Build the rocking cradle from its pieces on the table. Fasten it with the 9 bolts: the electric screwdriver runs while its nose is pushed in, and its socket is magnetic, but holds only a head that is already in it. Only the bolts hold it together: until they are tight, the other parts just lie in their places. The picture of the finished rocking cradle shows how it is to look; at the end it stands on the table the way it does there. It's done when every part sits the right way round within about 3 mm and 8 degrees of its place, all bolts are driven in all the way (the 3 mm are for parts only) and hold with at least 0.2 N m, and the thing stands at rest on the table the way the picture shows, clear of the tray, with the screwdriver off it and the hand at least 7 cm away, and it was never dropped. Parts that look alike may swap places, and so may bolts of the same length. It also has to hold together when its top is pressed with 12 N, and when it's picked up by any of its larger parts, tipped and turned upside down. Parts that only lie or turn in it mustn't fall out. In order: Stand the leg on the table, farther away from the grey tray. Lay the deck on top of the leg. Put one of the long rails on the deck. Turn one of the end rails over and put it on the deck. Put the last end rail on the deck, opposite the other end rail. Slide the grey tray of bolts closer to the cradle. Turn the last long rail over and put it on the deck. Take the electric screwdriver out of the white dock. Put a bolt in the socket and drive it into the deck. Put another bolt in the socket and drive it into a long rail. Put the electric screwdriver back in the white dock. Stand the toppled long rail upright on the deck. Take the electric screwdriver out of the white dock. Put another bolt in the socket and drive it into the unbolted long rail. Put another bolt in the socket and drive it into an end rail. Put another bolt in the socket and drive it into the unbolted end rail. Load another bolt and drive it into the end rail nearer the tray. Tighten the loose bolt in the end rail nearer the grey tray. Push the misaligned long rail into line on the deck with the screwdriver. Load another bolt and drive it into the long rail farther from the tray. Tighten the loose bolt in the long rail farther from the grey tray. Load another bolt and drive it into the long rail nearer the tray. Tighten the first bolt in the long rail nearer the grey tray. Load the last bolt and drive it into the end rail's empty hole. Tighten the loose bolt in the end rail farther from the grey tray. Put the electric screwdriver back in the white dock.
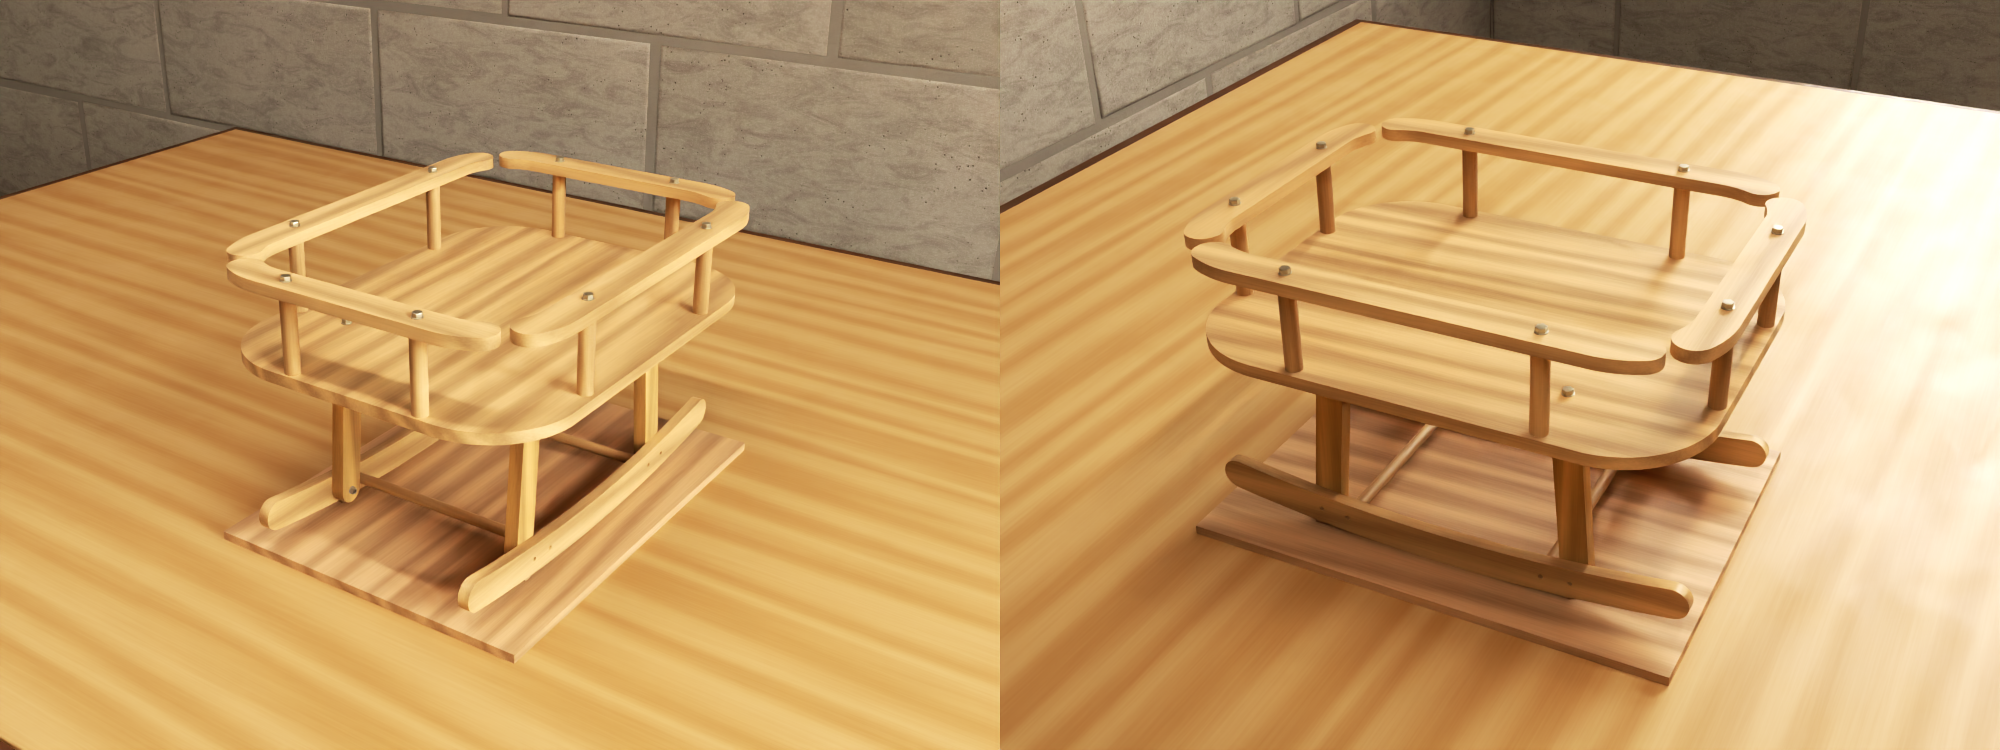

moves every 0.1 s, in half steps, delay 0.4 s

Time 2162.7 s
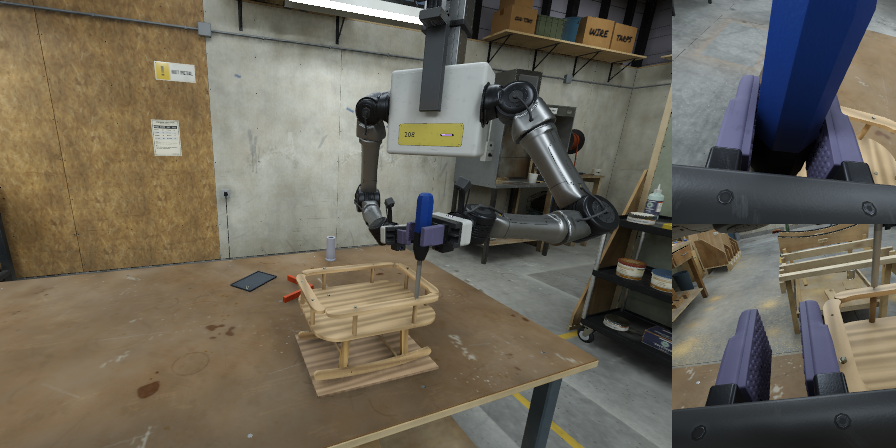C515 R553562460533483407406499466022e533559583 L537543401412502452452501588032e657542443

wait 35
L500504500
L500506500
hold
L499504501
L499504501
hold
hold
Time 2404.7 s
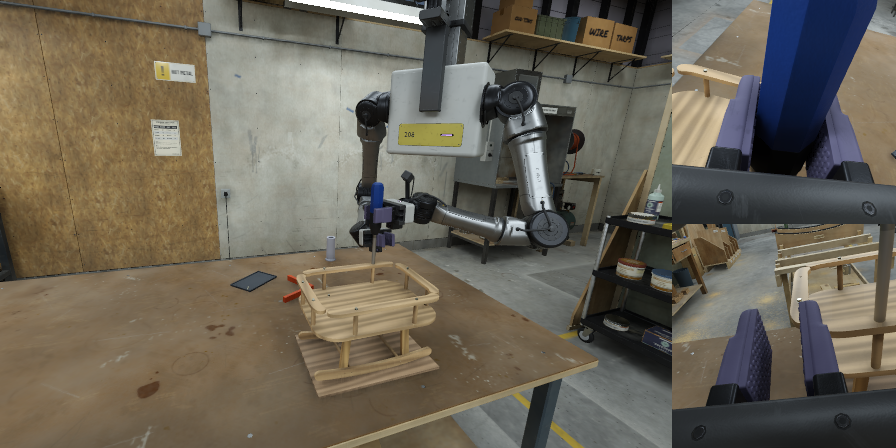C515 R538570475533483407406499466022e535554595 L520544451413501451451500587032e639555457

hold
hold
hold
hold
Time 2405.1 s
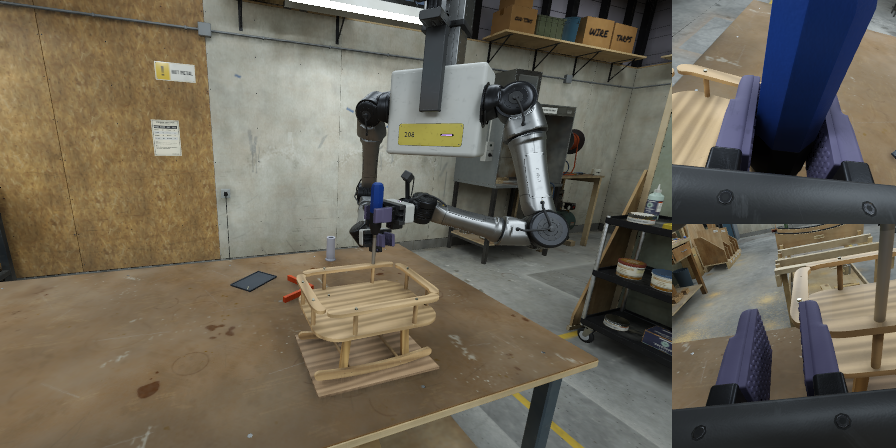C515 R538570475533483407406499466022e535554595 L520544451413501451451500587032e639555457

hold
hold
hold
hold
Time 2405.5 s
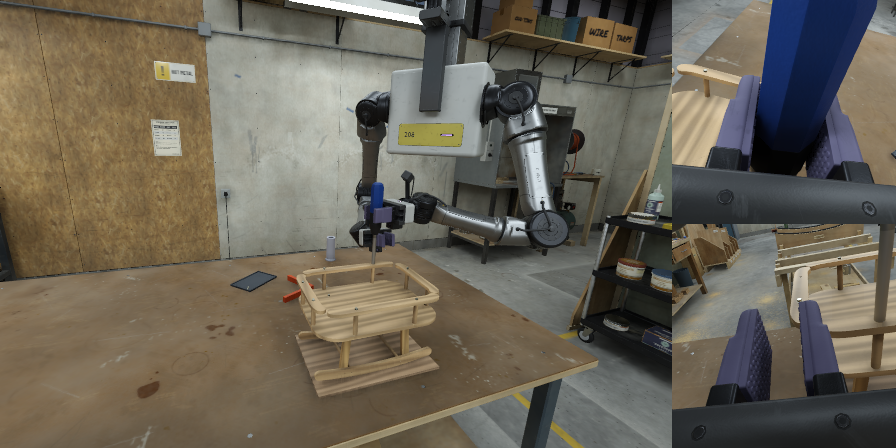C515 R538570475533483407406499466022e535554595 L520544451413501451451500587032e639555457

hold
hold
hold
hold
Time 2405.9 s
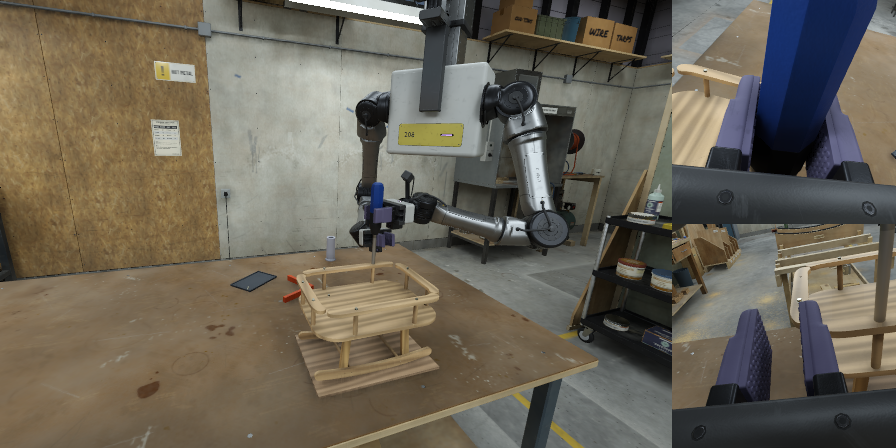C515 R538570475533483407406499466022e535554595 L520544451413501451451500587032e639555457

hold
hold
hold
hold
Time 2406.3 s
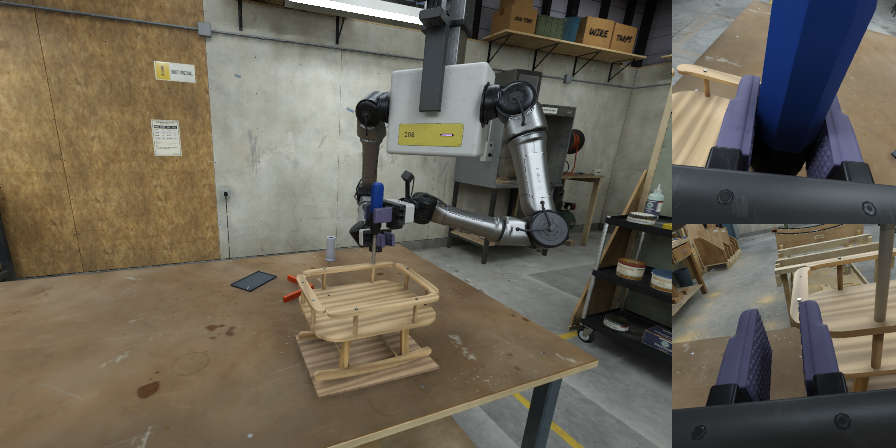C515 R538570475533483407406499466022e535554595 L520544451413501451451500587032e639555457

hold
hold
hold
hold
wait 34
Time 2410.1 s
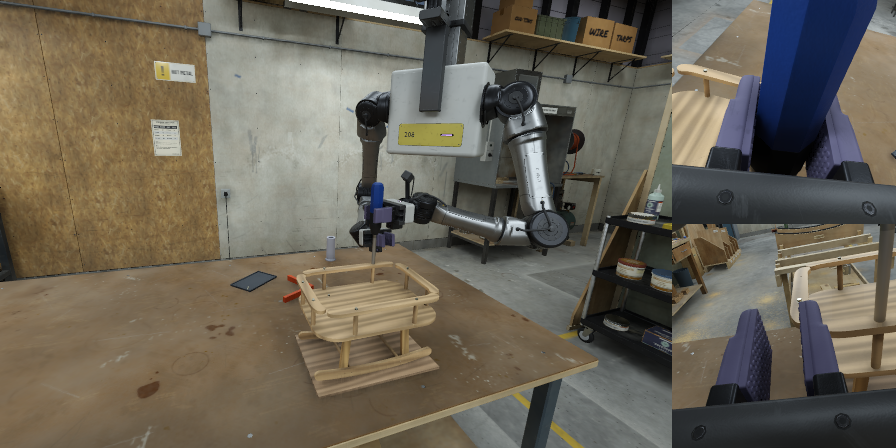C515 R538570475533483407406499466022e535554595 L520544451413501451451500587032e639555457

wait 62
R496494498 L500484500499498499500
R486482497500502500500 L501444499499492499500
R469474490500506500500 L496428496500490500500
R447472481500510500500 L482442492
R432476476500512500500 L461464487499500501500
R426484476500512500500 L440476479499504501500
R423492481500512500500 L426484473
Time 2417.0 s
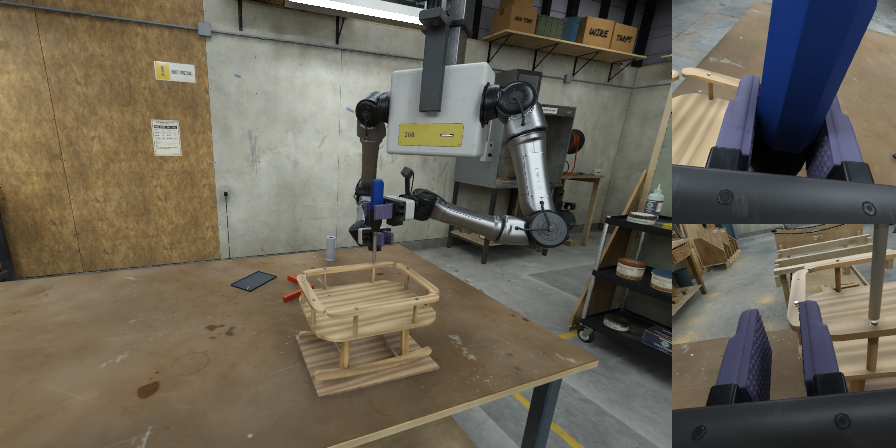C515 R537568475533483407406499467022e533554596 L520540451414502449449501586032e638554456

R421498488500512500500 L420492473500504500500
R432504500500510500500 L420504475500504500500
R451506509500508500500 L420516473500504500500
R473506512500506500500 L429530473
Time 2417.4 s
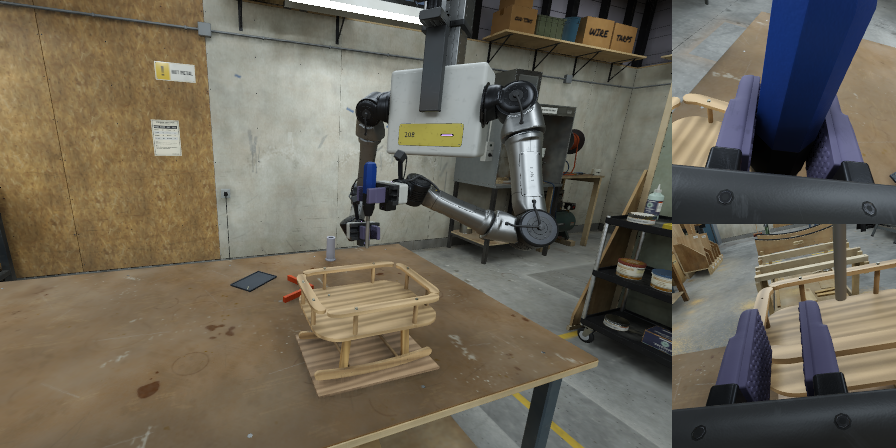C515 R523563471525484405403499474022e528555593 L512531449415502448448501585032e628553452

L443538479500504500500
L464542487
R501502499 L483538494
L496528498
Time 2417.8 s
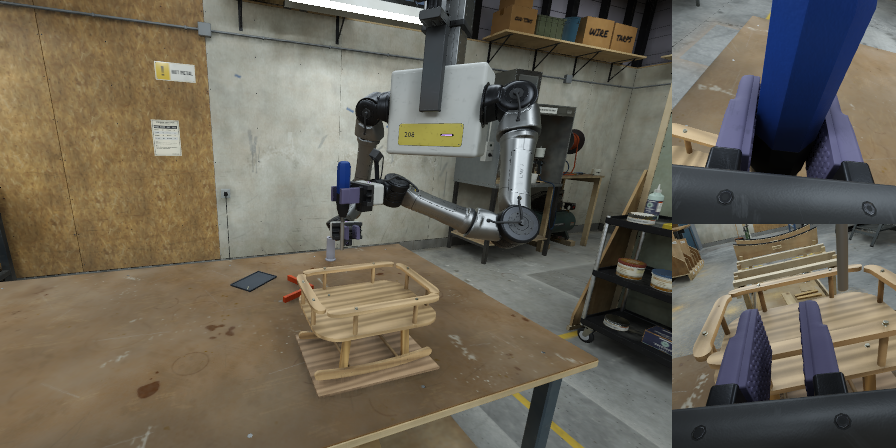C515 R509563470518483403402499481022e524556592 L495532443413501450450501587032e613550450

hold
hold
hold
L500500500
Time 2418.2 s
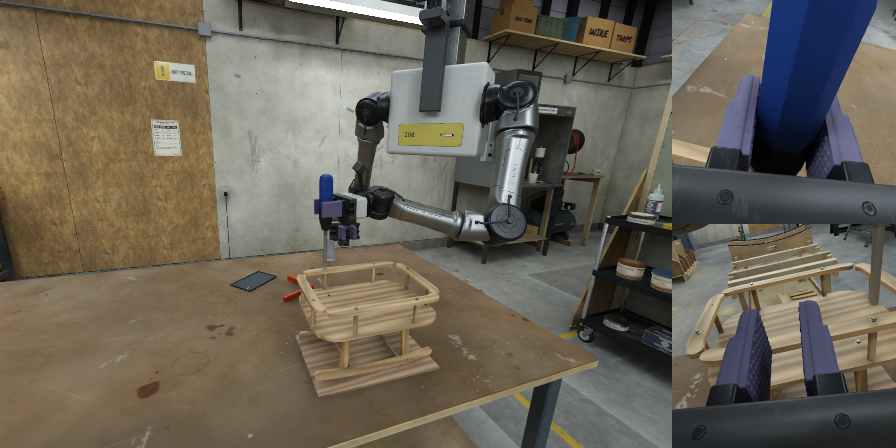C515 R508564471517483403402499483022e525556592 L486540439413501452452501588032e607550452

hold
hold
hold
hold
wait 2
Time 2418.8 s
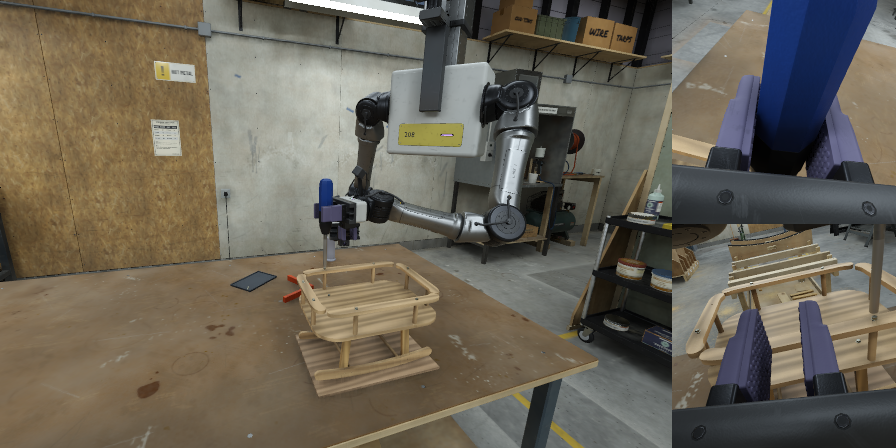C515 R508564471517483403402499483022e525556592 L486541439412501452452501588032e607551453

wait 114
L500498503
L500500506
L498500507
L498500504
hold
hold
hold
hold
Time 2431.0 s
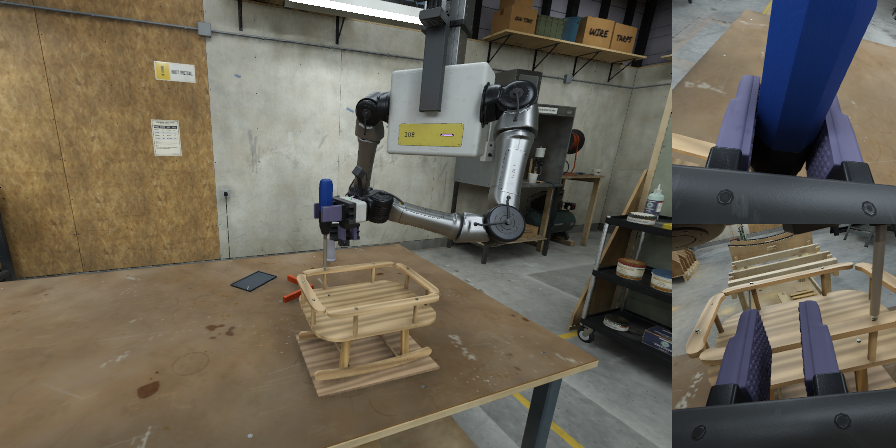C515 R508564471517483403402499483022e525556592 L486542440412501452452500588032e607551453

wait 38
L500502500
L500504500
L500506500
L499506499
L499506499
L499506499
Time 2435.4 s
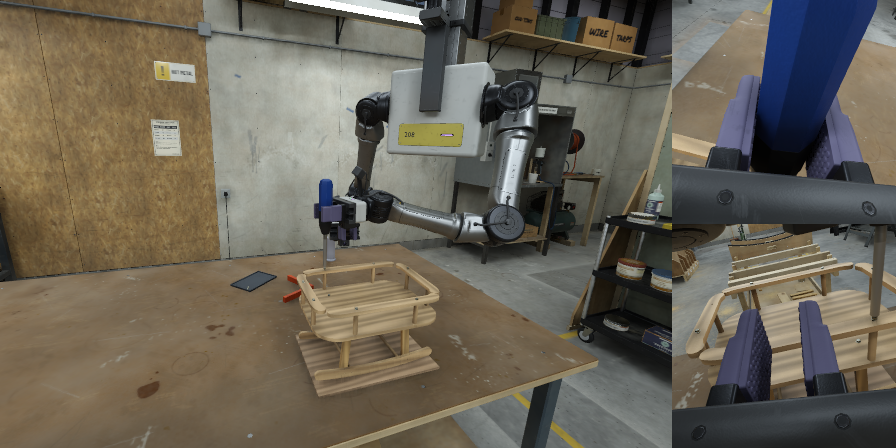C515 R508564471517483403402499483022e525556592 L486542440412501452452501588032e607551453

hold
hold
hold
hold
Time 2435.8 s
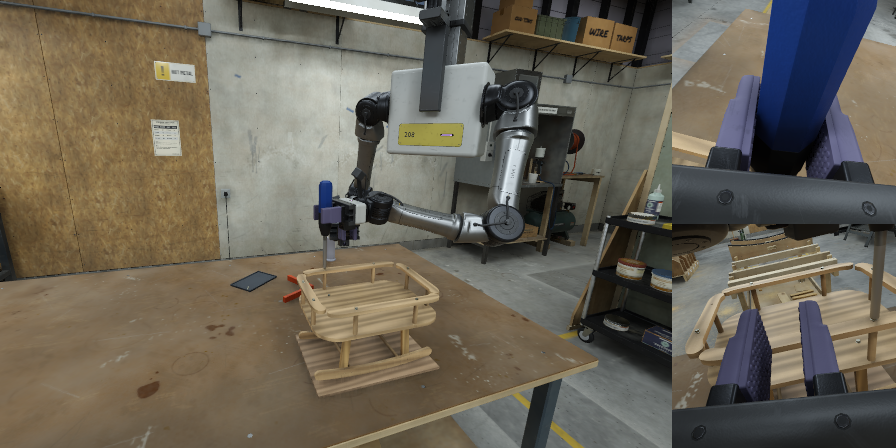C515 R508564471517483403402499483022e525556592 L486543440412502452452501588032e607551454

hold
hold
hold
hold
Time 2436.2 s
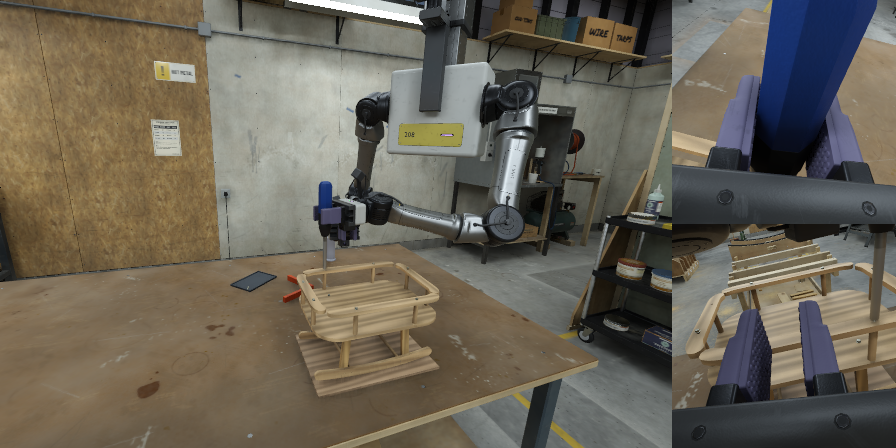C515 R508564471517483403402499483022e525556592 L486543440412502452452501588032e607551454

hold
hold
hold
hold
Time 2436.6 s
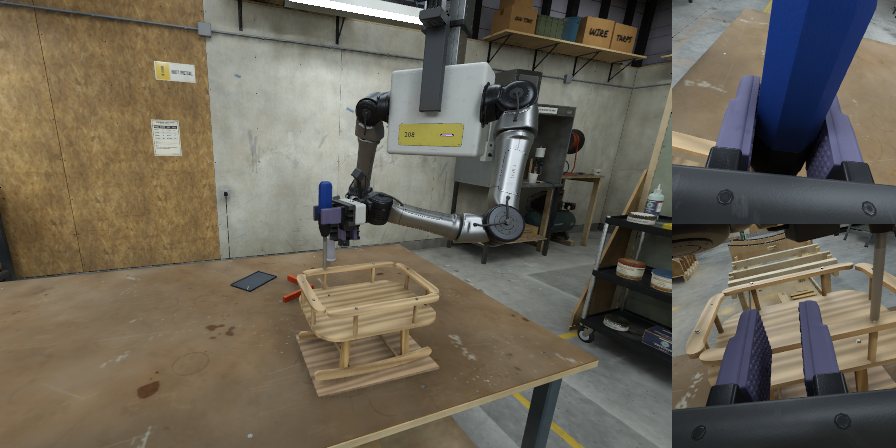C515 R508564471517483403402499483022e525556592 L486543440412502452452501588032e607551454

hold
hold
hold
hold
